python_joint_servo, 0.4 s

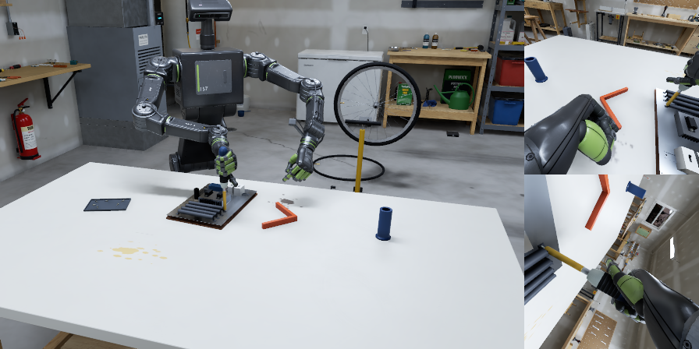R joints 64 25 -83 79 -11 -66 10, 688 -186 929, 61 -75 -26, 76 65 -6, 0, tips 65 97 77, 21 31 73, 5 29 62, -11 28 58, -27 38 70. L joints 74 30 -95 58 119 -31 13, 638 96 857, -17 -61 -77, -98 15 10, 0, tips 21 -44 80, 17 -47 124, 6 -44 74, -10 -40 66, -22 -38 60. Torso joints 424. Base. Camera 2039 -590 1476, -86 36 -36, 39 92 0
right.servo_j([1.116, 0.436, -1.454, 1.386, -0.194, -1.149, 0.171])
right.gripper.move(0.000)
right.move_thumb(0.065, 0.097, 0.077)
right.move_index(0.021, 0.031, 0.073)
right.move_middle(0.005, 0.029, 0.062)
right.move_ring(-0.011, 0.028, 0.058)
right.move_little(-0.027, 0.038, 0.070)
left.servo_j([1.299, 0.524, -1.665, 1.010, 2.072, -0.536, 0.230])
left.gripper.move(0.000)
left.move_thumb(0.021, -0.044, 0.080)
left.move_index(0.017, -0.047, 0.124)
left.move_middle(0.006, -0.044, 0.074)
left.move_ring(-0.010, -0.040, 0.066)
left.move_little(-0.022, -0.038, 0.060)
torso.move(0.424)
base.move(0.000, 0.000, 0.000)

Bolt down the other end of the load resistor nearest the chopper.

right.servo_j([1.117, 0.437, -1.452, 1.389, -0.188, -1.149, 0.168])
right.move_thumb(0.064, 0.096, 0.080)
right.move_index(0.021, 0.030, 0.070)
right.move_middle(0.005, 0.031, 0.059)
right.move_ring(-0.011, 0.030, 0.054)
right.move_little(-0.027, 0.039, 0.068)
left.move_thumb(0.022, -0.044, 0.080)
left.move_middle(0.006, -0.043, 0.075)
left.move_ring(-0.010, -0.040, 0.065)
